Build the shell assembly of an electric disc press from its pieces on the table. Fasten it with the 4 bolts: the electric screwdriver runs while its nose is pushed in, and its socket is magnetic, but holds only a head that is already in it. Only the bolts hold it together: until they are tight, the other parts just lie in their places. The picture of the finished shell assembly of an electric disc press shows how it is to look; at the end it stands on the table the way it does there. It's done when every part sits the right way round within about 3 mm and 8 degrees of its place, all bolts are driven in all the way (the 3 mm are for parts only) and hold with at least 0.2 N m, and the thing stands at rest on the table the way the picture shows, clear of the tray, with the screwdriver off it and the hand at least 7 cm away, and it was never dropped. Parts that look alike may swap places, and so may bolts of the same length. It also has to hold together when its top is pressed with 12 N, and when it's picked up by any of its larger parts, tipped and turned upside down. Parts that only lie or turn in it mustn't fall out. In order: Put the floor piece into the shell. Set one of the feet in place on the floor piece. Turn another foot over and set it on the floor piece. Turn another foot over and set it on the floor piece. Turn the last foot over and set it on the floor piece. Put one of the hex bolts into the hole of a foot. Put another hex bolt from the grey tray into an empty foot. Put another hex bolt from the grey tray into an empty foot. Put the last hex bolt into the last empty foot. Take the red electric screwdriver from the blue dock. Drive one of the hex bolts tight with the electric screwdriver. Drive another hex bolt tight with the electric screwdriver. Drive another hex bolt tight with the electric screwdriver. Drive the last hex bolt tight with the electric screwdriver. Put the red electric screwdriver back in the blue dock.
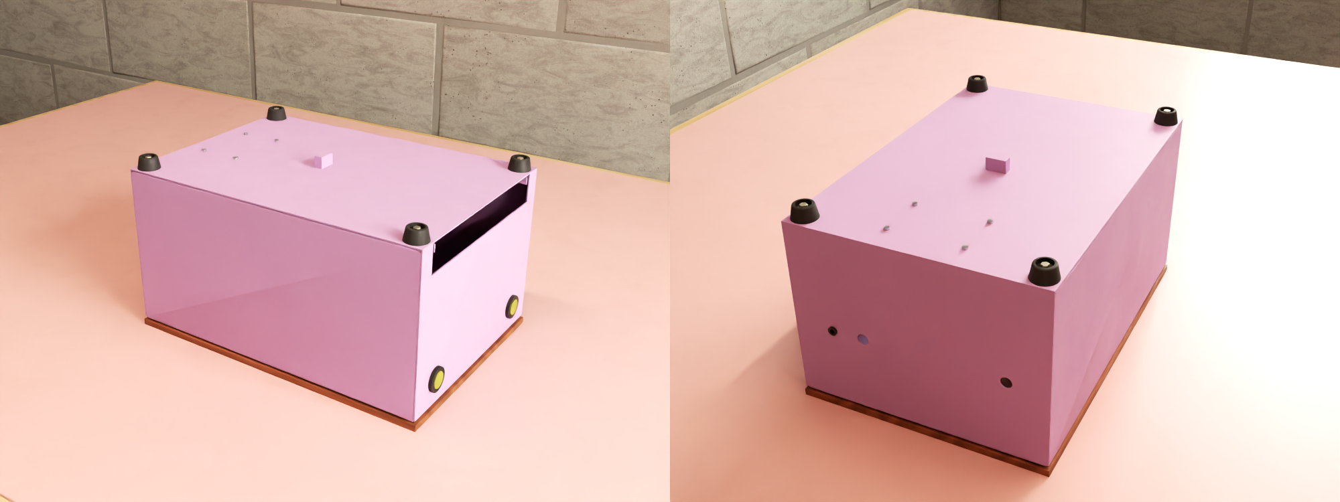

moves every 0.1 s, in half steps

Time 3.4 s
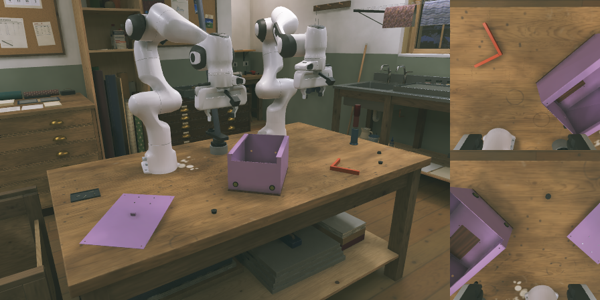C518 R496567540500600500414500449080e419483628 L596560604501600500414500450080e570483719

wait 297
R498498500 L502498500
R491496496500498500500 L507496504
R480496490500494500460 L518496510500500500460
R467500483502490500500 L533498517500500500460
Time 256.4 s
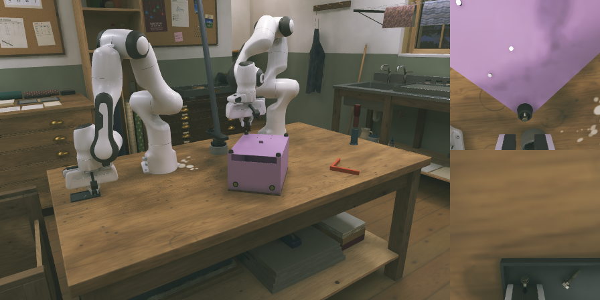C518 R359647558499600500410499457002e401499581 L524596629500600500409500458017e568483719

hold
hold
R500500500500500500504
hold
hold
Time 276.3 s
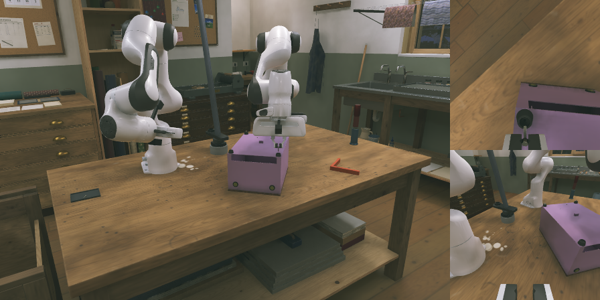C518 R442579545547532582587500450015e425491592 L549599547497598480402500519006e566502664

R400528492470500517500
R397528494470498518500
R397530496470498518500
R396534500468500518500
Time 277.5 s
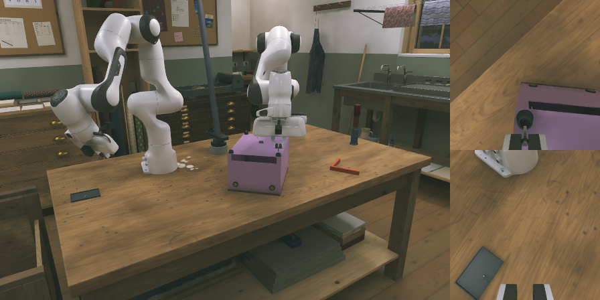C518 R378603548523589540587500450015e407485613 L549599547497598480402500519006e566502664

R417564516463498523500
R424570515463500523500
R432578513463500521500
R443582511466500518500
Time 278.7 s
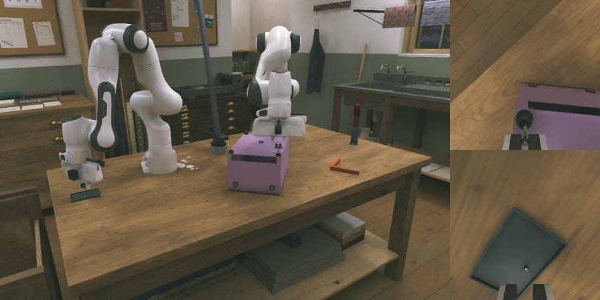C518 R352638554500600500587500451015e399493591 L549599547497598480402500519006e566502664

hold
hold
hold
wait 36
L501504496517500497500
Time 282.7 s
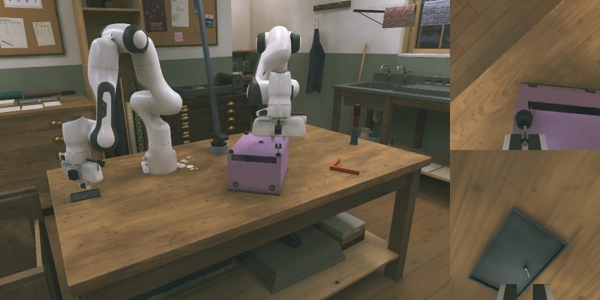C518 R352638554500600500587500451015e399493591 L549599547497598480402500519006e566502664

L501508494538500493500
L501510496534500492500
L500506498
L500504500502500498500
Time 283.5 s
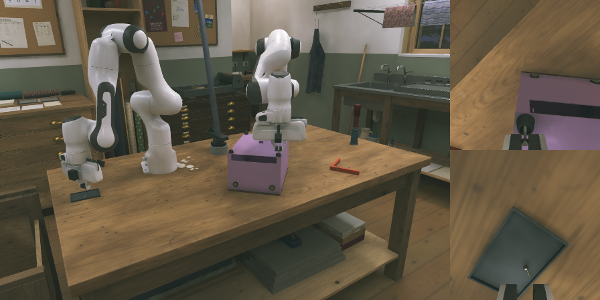C518 R352638554500600500587500450015e399493591 L549602547501600500402501519006e565509658

hold
hold
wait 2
L500500500
L500504500
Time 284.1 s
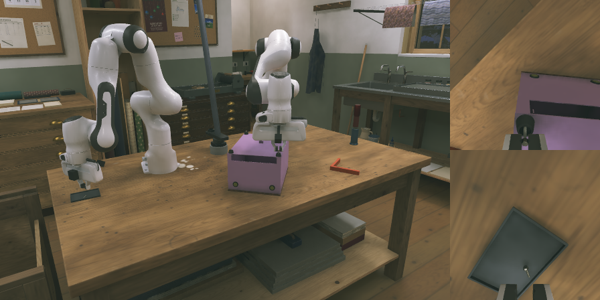C518 R352638554500600500587500451015e399493591 L549602547501600500402501519006e565509658

L502506502
L502506502
L502504500
L500504500
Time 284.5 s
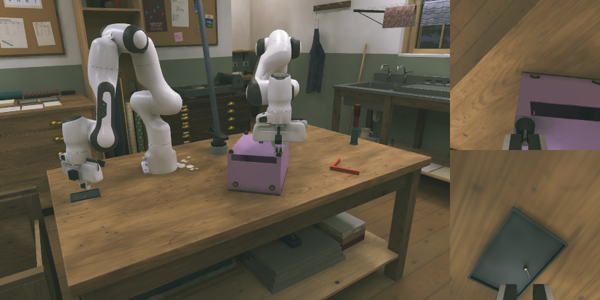C518 R352638554500600500587500451015e399493591 L550603547501600500402501519006e565509658

L500506500
hold
L500502500
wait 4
L500500500500500500515
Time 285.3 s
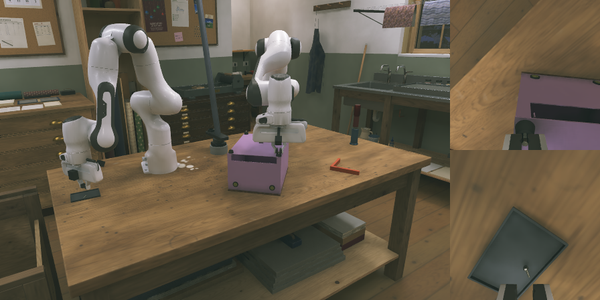C518 R352638554500600500587500451015e399493591 L550604547501600500402501519006e565509657

L500500500500500500511
hold
hold
hold
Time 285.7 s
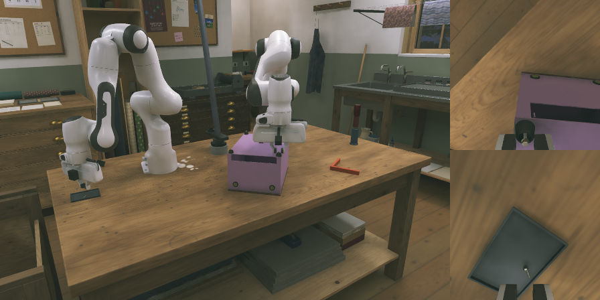C518 R352638554500600500587500451015e399493591 L550604547501600500402501519017e565509657

L500496502
L500490502
L500478500
L500470500
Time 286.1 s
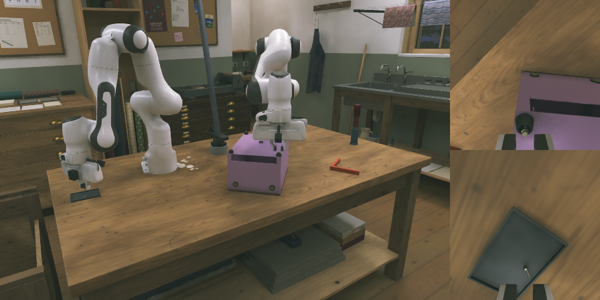C518 R352638554500600500587500451015e399493591 L550601547501600500402501519017e565508658

L500468498
L500476498
L500488500
hold
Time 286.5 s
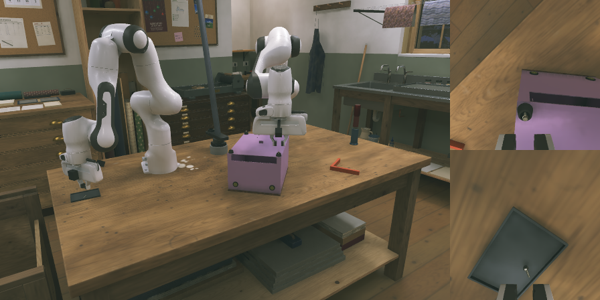C518 R352638554500600500587500451015e399493591 L550596547501600500402501519017e565507660

hold
L500500500
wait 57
R500502500
R500508500
R500516500500498500500
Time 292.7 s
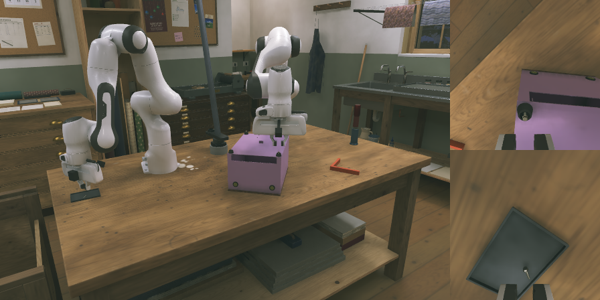C518 R352639554500600500587500451015e399494591 L549596547501600500402501519017e565507660

R500526500500496500500
R502530500
R502524500
R500518500
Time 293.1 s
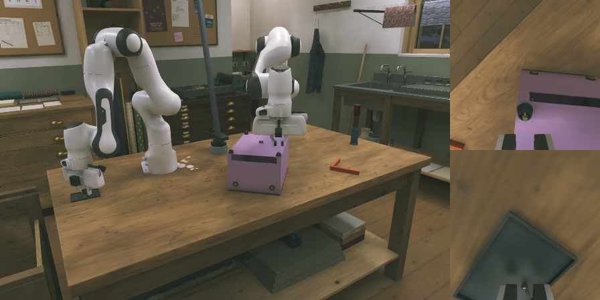C518 R353645554500600500588500452015e394497588 L550596547501600500402501519017e565507660

R498512500
R500510500500498500500e484506501
R500506500
R500506502
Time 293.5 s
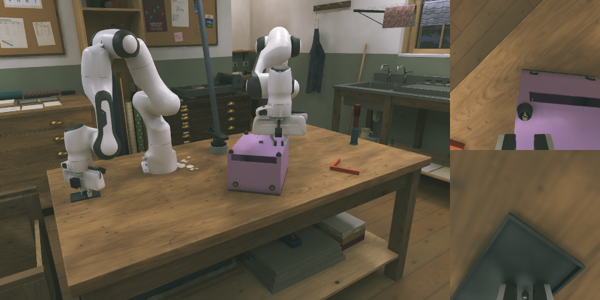C518 R352647554500600500588500453015e391498587 L549596547501600500402501519017e565507660

L500500500
R500502500e491500506
hold
hold
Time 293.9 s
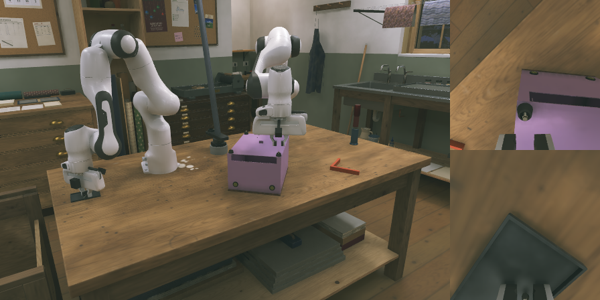C518 R352647554500600500588500453015e389499587 L549596547501600500402501519017e565507660

L500500500
R500500500500500500497
hold
hold
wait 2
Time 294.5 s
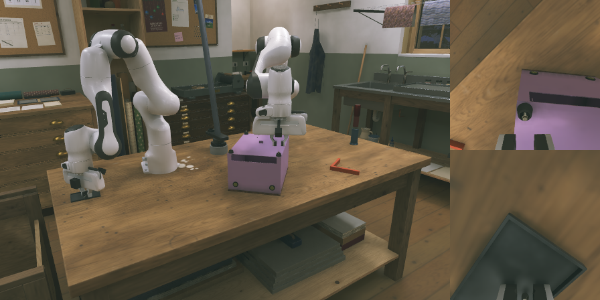C518 R352647554500600500588500453015e389499588 L549596547501600500402501519017e565507660

hold
R500500500500500500497
hold
R500500500500500500497
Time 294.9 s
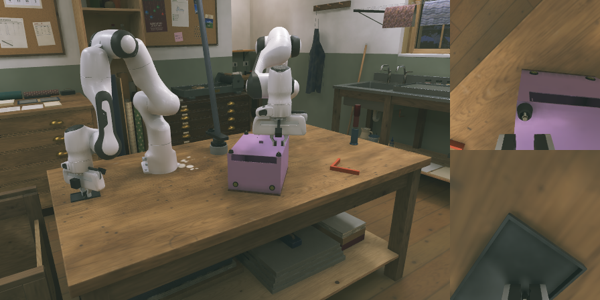C518 R352647554500600500588500453006e389499588 L549596547501600500402501519017e565507660

hold
hold
hold
hold
R500500500500500500507
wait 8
R500498500
R500494500
R499490504
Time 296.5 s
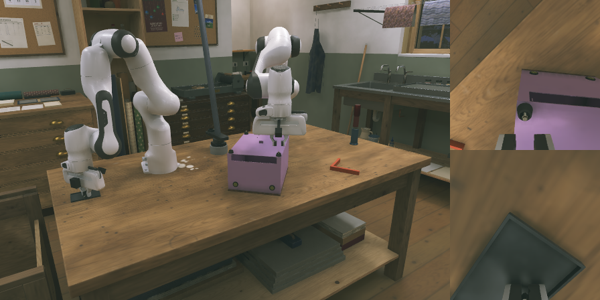C518 R352646554500600500588500453006e390498588 L549596547501600500402501519017e565507660

R494492509e495494517
R491496513
R493502513
R496504507 L500500500
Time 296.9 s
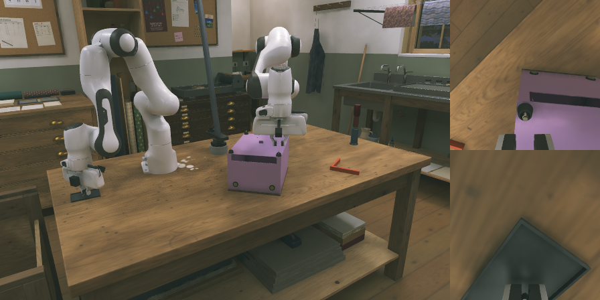C518 R351646556500600500588500453006e388497590 L550596547501600500402501519017e565507660

R499506504
R500506502e487504504
R500506500
R500504500498500500514
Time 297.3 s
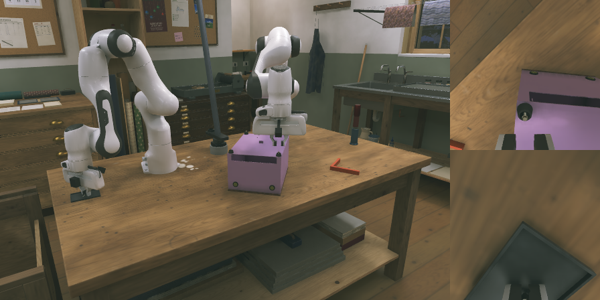C518 R351647556500600500588500453006e387498591 L549596547501600500402501519017e565507660

R500502500498500500506
hold
R500500500
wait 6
R500496500
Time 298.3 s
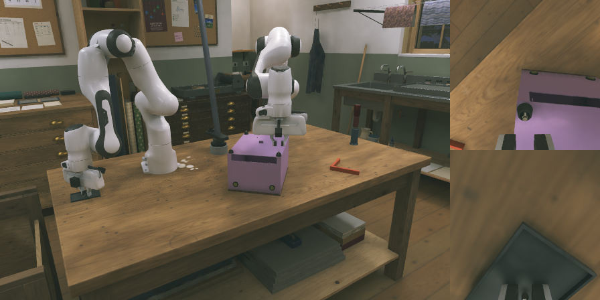C518 R351647557500600499588500453012e386498591 L549596547501600500402501519017e565507660

R498492498
R498492491500498500500e498496510
R494494487500494500500
R491498484500492500500
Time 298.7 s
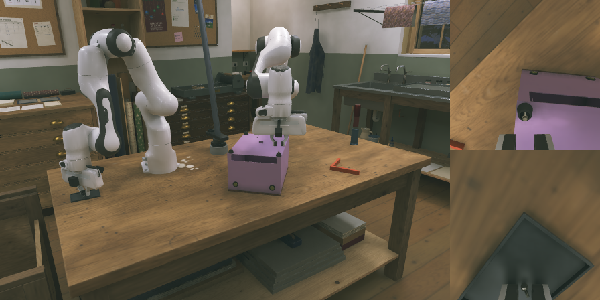C518 R350646555500600499589500455012e386498592 L549596547501600500402501519017e565507660

R492500480500492500500e492504500
R493504484500494500500
R494504491500496500500
R497506495e487506502
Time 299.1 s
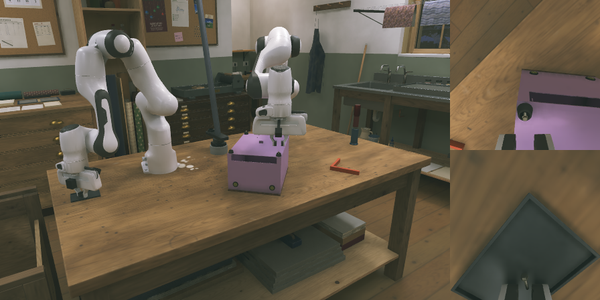C518 R349646552500600500591500459012e384499591 L549596547501600500402501519017e565507660

R498504498
R502504500
R502502500
hold
